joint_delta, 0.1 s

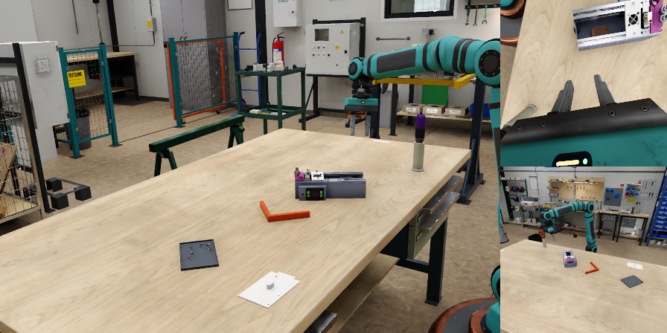R joints 35 8 93 10 91 28, 607 -333 944, -5 28 -96, 90 43 8, 39. Base. Camera 182 1325 1361, 45 -84 -30, -89 -45 -5

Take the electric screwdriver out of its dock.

R547482493472499446505 B500500500
